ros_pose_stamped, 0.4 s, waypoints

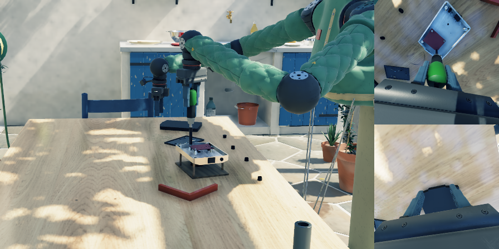R 755 -426 67, 1 0 -100, -32 -95 0, 62. L 690 164 228, 0 1 -100, 77 64 1, 37. Camera 951 1983 593, -13 -96 -24, -99 13 2
right_pose: {position: {x: 0.7555, y: -0.4259, z: 0.0667}, orientation: {x: 0.986, y: -0.164, z: 0.003, w: 0.000}}
right_gripper: {position: 0.0619}
left_pose: {position: {x: 0.6904, y: 0.1639, z: 0.2278}, orientation: {x: -0.426, y: -0.905, z: -0.004, w: 0.001}}
left_gripper: {position: 0.0366}

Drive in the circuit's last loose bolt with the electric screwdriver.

right_pose: {position: {x: 0.7554, y: -0.4258, z: 0.0667}, orientation: {x: 0.986, y: -0.164, z: 0.003, w: 0.001}}
left_pose: {position: {x: 0.6905, y: 0.1632, z: 0.2315}, orientation: {x: -0.426, y: -0.905, z: -0.004, w: 0.001}}
left_gripper: {position: 0.0007}
